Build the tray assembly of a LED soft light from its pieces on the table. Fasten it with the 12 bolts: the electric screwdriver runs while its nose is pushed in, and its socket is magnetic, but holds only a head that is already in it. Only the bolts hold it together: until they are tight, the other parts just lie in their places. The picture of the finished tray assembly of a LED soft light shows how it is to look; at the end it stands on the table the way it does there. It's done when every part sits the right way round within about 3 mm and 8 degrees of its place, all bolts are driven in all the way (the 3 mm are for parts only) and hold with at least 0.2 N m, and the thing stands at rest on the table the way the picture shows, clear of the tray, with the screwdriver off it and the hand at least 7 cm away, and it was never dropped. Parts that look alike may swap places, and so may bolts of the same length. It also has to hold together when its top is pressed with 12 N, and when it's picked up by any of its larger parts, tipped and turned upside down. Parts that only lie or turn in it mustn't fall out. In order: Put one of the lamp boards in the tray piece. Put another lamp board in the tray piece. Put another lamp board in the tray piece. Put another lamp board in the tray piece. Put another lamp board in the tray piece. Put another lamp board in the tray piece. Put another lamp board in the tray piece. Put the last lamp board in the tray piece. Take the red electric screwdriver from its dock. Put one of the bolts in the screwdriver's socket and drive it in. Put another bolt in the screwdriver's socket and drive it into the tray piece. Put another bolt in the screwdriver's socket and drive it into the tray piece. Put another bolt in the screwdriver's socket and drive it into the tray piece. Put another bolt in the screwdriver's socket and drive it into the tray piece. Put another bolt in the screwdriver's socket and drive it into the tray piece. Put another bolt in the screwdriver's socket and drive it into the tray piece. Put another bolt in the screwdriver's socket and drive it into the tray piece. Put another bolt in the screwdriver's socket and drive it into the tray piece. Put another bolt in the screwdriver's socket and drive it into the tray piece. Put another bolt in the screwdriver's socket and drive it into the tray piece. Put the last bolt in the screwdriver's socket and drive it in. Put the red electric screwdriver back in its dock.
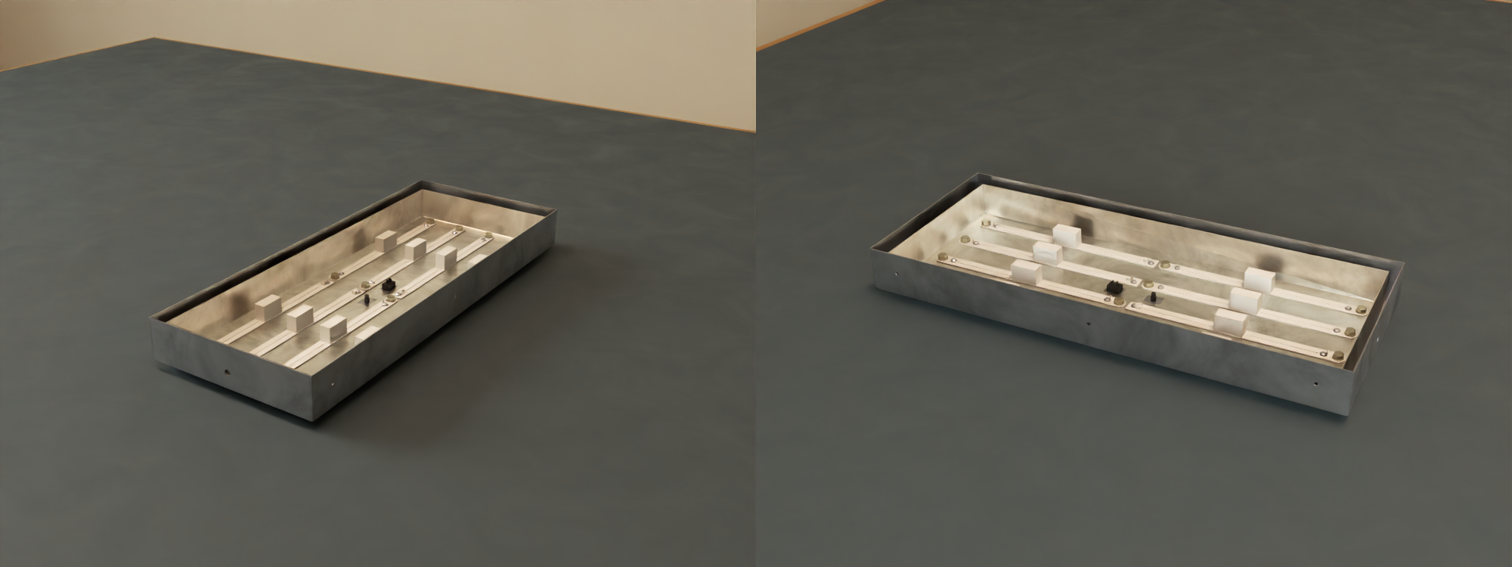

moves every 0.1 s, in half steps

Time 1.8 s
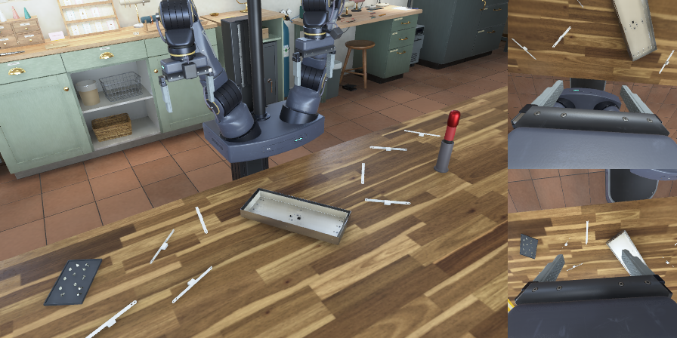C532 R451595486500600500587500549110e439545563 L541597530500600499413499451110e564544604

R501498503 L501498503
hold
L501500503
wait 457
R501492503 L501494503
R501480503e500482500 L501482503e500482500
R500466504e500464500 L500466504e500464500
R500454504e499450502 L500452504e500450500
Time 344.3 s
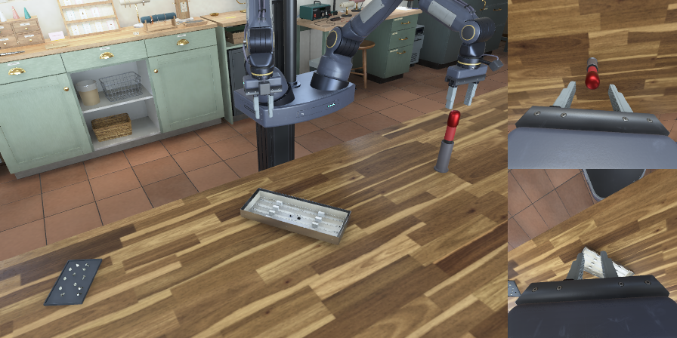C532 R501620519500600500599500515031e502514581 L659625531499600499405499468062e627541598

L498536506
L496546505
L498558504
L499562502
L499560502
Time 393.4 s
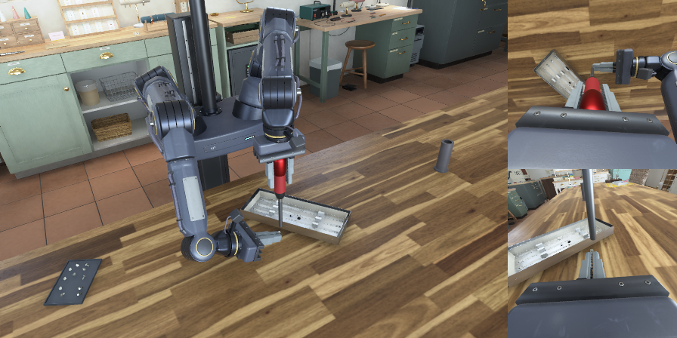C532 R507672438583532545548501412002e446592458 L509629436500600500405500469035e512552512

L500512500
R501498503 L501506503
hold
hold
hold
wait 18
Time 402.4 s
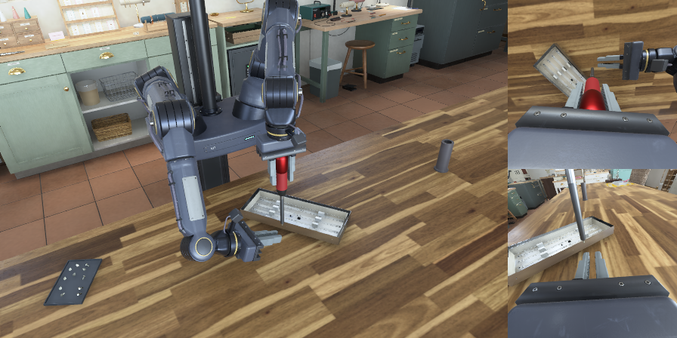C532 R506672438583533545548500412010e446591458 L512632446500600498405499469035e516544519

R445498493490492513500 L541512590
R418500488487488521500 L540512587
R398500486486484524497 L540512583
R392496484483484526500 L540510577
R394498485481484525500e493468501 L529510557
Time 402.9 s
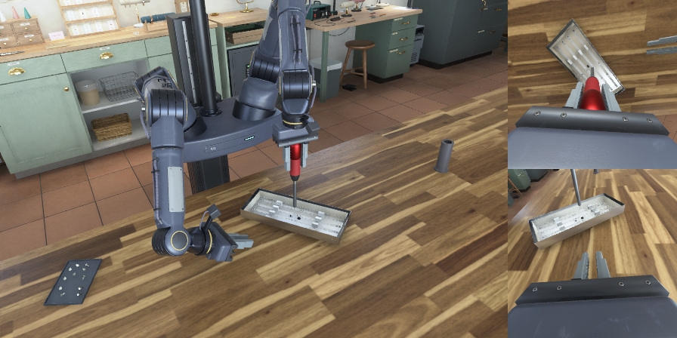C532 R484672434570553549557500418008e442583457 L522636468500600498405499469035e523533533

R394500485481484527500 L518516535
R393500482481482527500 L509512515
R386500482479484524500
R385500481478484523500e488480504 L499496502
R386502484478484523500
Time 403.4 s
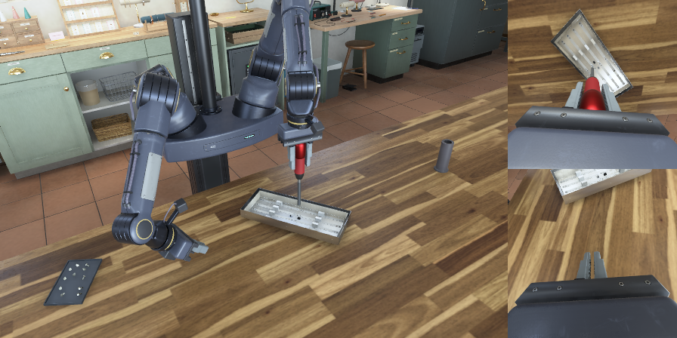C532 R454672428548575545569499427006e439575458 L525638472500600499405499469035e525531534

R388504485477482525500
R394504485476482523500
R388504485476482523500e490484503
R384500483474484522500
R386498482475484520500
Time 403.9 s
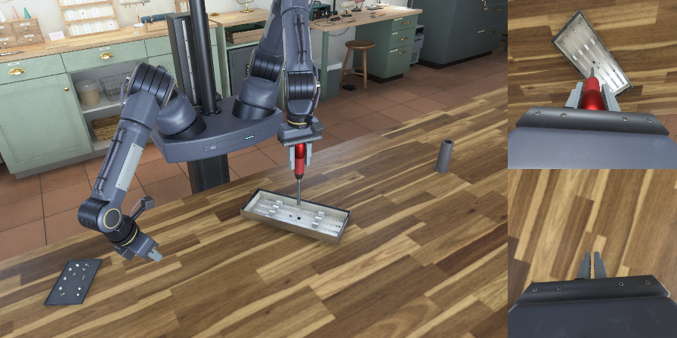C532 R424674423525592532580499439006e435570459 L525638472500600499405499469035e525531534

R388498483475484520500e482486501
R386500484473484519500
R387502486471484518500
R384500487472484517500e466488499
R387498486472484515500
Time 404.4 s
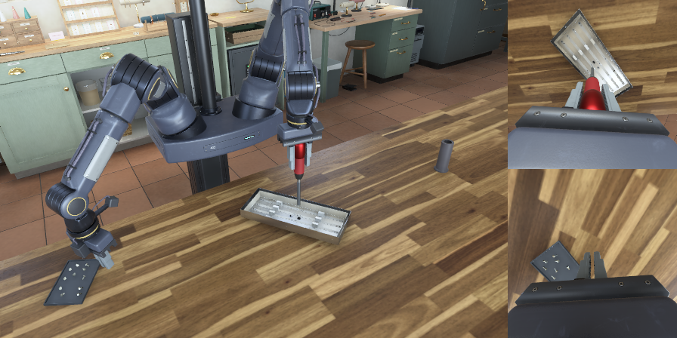C532 R393674419506599510588499452006e427565459 L525638472500600499405499469035e525531534

R403504489475486514500
R424512491480488511500
R459522494488494508500
R486530498494498504500
R499522502
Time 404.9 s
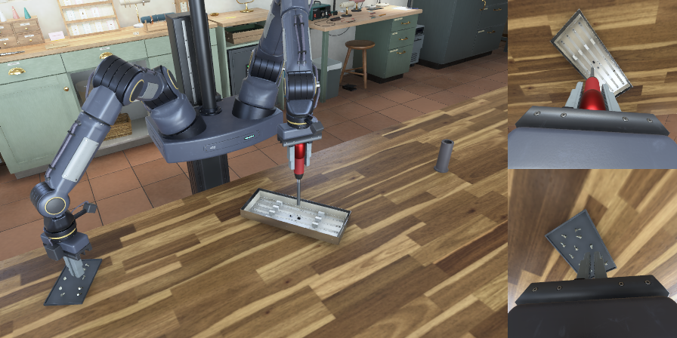C532 R376679416498600495592500460006e418566458 L525638472500600499405499469035e525531534

R501508503
hold
R501498503
hold
hold
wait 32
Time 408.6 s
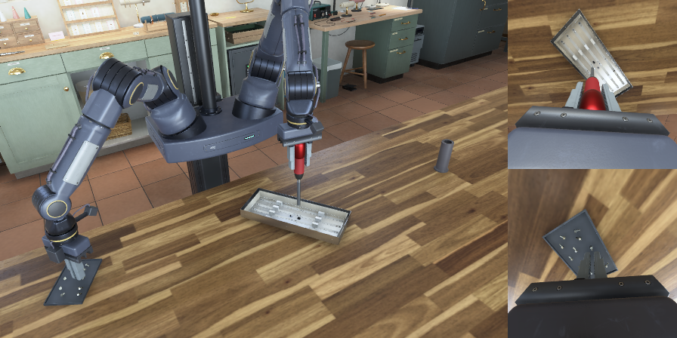C532 R376680416497600495592500460006e418567458 L525638472500600499405499469035e525531534

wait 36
R501498503498498499500 L500500504
R502504501498490499500 L500512504
R500508500500482500500 L498524504
R500512500500482500500 L498528504
R500512500500488500500 L498522504
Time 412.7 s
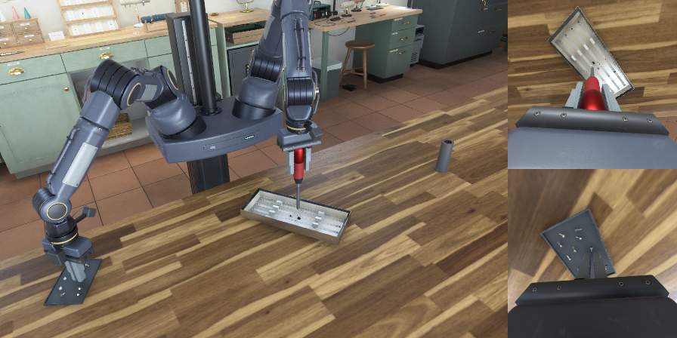C532 R376682416499600494595500470006e416568457 L524643472500600499405499469035e525533532

R499512502 L500514506
R501510503 L500508504
R503506503 L501506503
R503502503
L499500502
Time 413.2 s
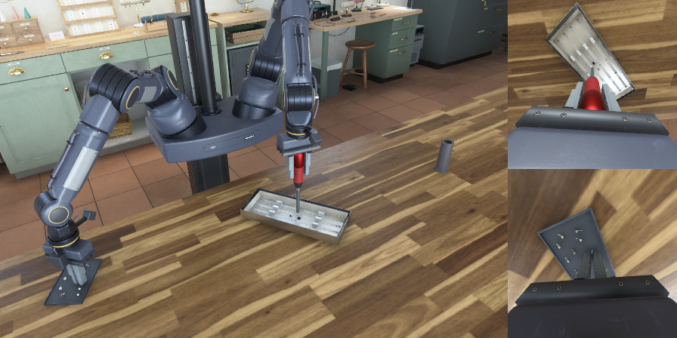C532 R376685416498600494596500472006e416570457 L524646473500600499405499469035e525534530

R501502503 L499498502
hold
hold
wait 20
R503500503 L501498503
R502500505500500500494
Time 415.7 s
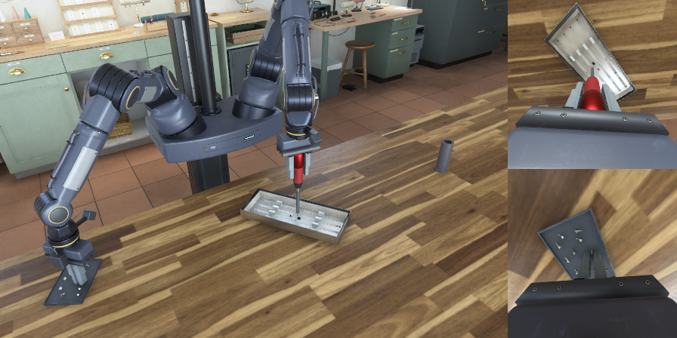C532 R376685416498600494596500472006e416570457 L524646473500600499405499469035e525535530

L501500503
hold
L501500503
L500500504
L498500504
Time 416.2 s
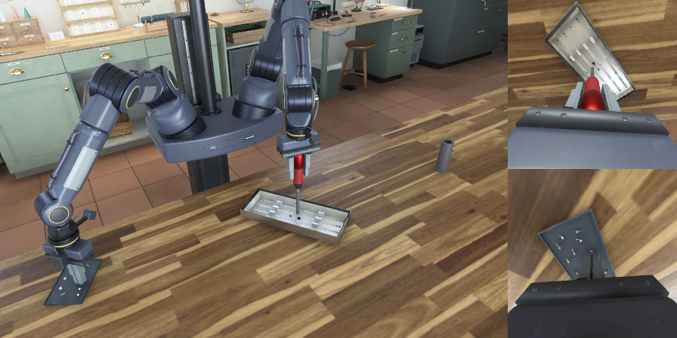C532 R376685416498600495596500472002e416569457 L524647473500600499405499469035e525535530

L499500502
hold
hold
hold
hold
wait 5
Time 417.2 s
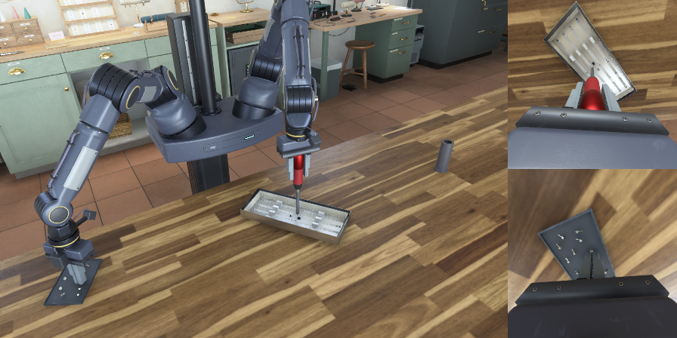C532 R376685416498600495596500472002e416569457 L524647473500600499405499469035e525535530

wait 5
L501498503
hold
L501500503
L501500503
L501502503
hold
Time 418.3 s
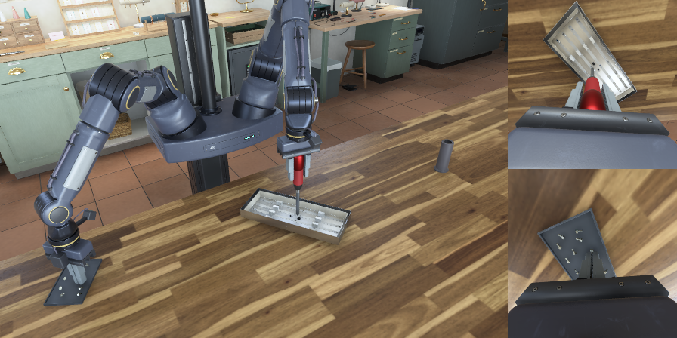C532 R376685416498600495596500472002e416569457 L524648473500600499405499469035e525535529

hold
hold
hold
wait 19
R503488503 L501502503
R505470504e513484505 L501506503
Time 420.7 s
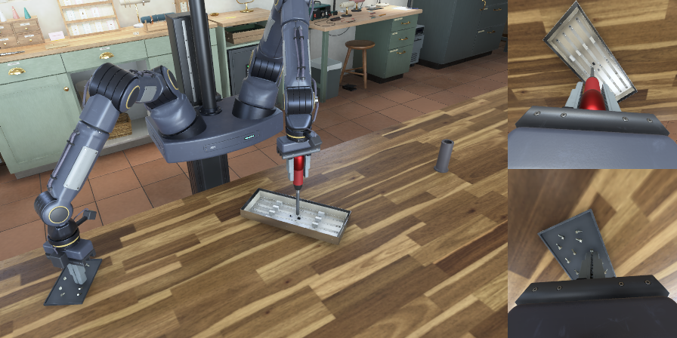C532 R376684416498600495596500472002e416569457 L524648473500600499405499469035e525535529

R528462505507504499500 L501510503
R567472510517512494500 L501512503
R594480512525516491500 L501512503
R599486517528518490500
R603486518529518488500 L501508503
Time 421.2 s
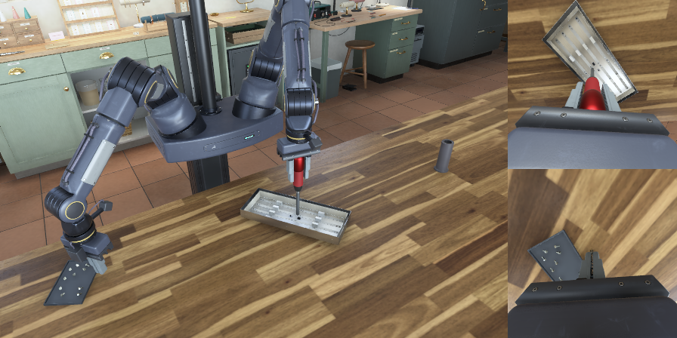C532 R394678418504599510592500462002e427568458 L524649473500600499405499469035e525536528

R609488518528518485500e541520499
R611490519528520485500 L502508501
R611490524528520483500
R611490524526518483500 L501508503
R612488522525518480500 L501508503
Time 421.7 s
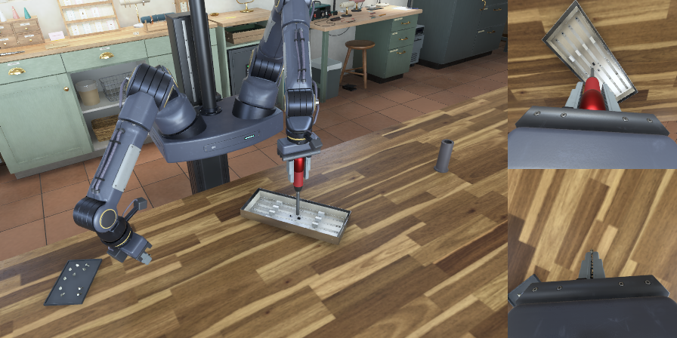C532 R423675424521592533584500446002e436571459 L524649473499600500405499469035e525536528

R611488519525520480500e516522498
R607490518525520480500 L501508503
R609490518524518479500
R611488519524518477500
R611490519522518477500
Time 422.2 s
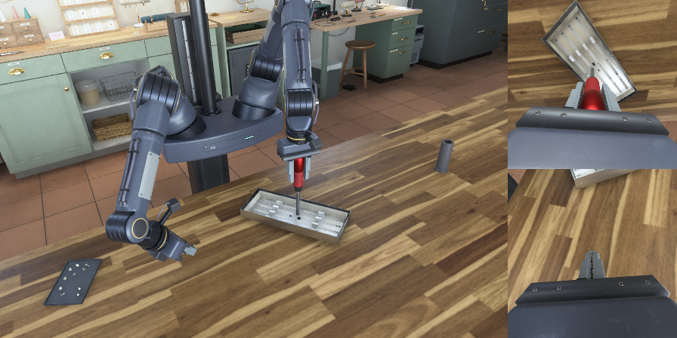C532 R453672429544576548574500432002e439577458 L524650473499600499405499469035e525536528

R615494519522520477500e516528498 L499508502
R615496519521520476500
R609498518519520475500
R605498517519520475500
R610496517517520474500 L501508503
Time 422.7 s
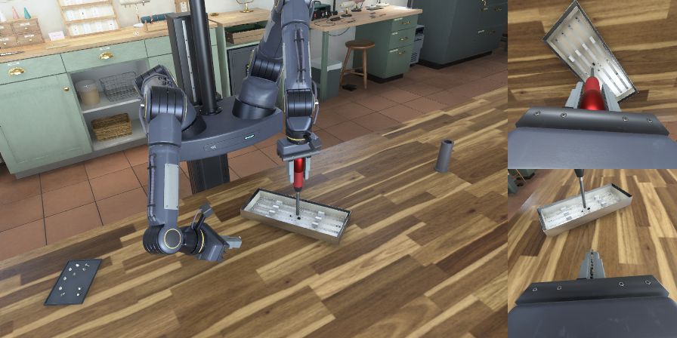C532 R483672433567554551560500420002e443584457 L524650473500600500405500468035e525536528

R607496518514518476500e519534501
R600498519514518476500
R581500518512514481500
R556500512508512486500 L499508502
R530500506
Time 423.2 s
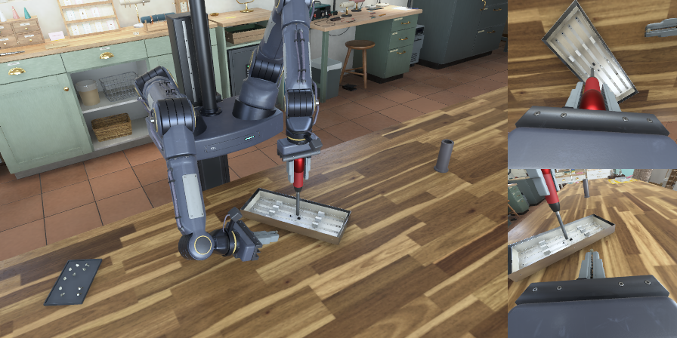C532 R507671438582534546549500413002e446591458 L524650473499600499405499468035e525537529

R510498502502502496500
L501508503
hold
R499500502
hold
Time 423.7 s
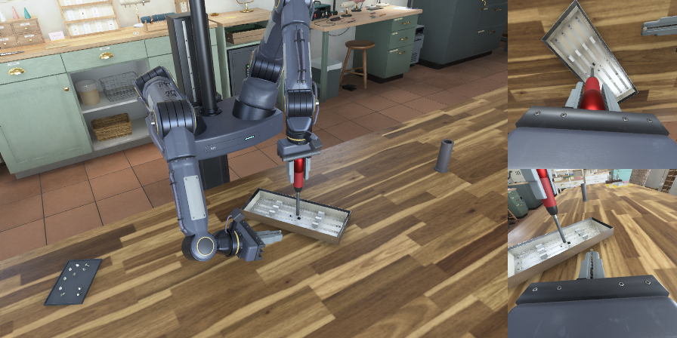C532 R508671438583532545548500412002e446592458 L524650473499600499405499468035e525537529

hold
hold
hold
L502508501
hold
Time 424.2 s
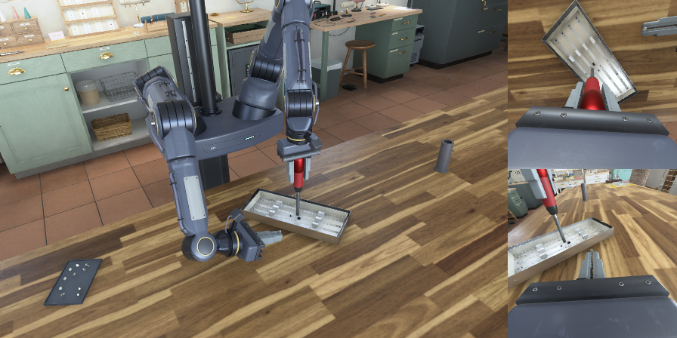C532 R508671438583532545548500412002e446592458 L524650473499600499405499468035e525537528

hold
L501508503
hold
L500504504
L498496504
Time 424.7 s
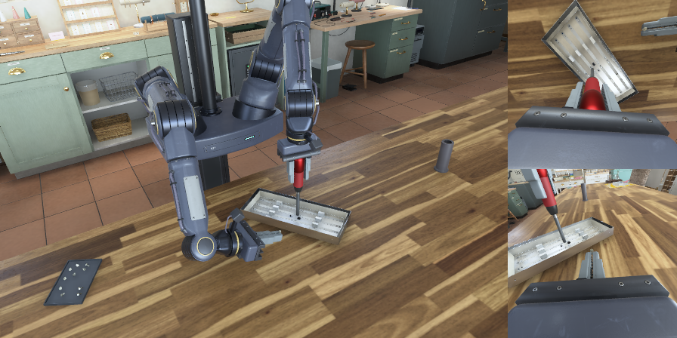C532 R508671438583532545548500412002e446592458 L524650473499600499405499468035e525537529

L498494504
hold
hold
hold
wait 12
L499500502502500501500
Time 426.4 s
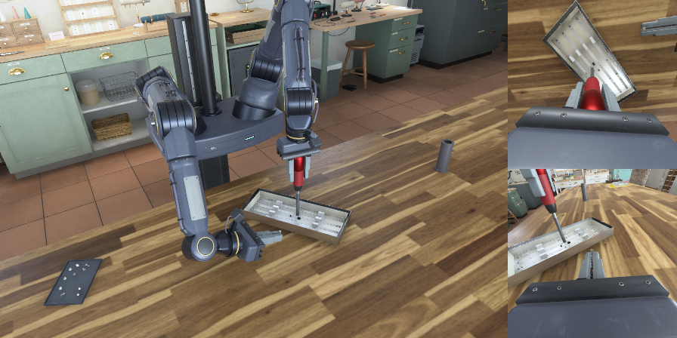C532 R508671438583532545548500412002e446592458 L524649473500600499405499469035e525536529

L498502495507500499500
L497502486514500497500
L493504475524500495500
L491506468531500493500
L491508468532500491500
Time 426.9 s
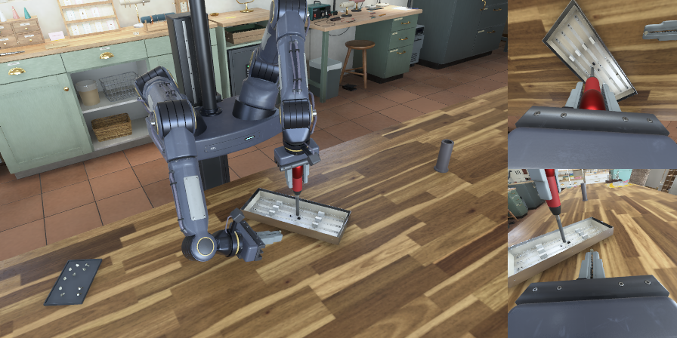C532 R508672437583532545548500412002e446592458 L522650466504598520405510469035e520545520

L493510469529500492500
L495510474524500495500
L497508481519500495500
L498502488512500496500
L500492496505500498500
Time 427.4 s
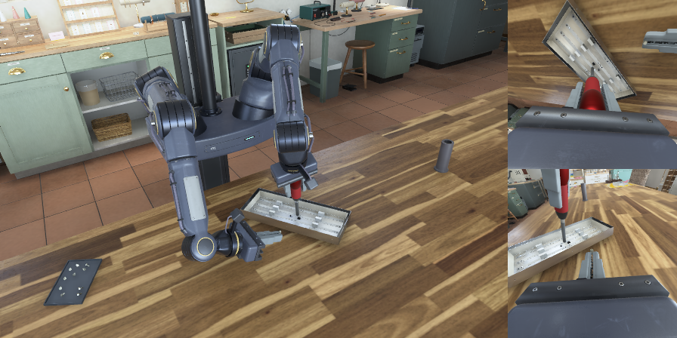C532 R508672437583532545548500412002e446592458 L521651460508592537406519472035e515562508

L502478501
L502464501498500499500
L494448493490500503500
L484434481483500504500
L472436456476500505500
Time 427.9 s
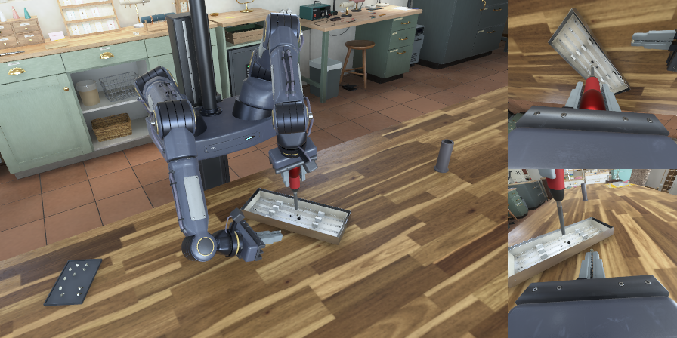C532 R508671438583532546548500412002e446592458 L519639456506595529406515470035e515555511

L464446434469500507500
L461454426467500508500
L461456430467500508500
L469468444472500506500
L480484459481500505500
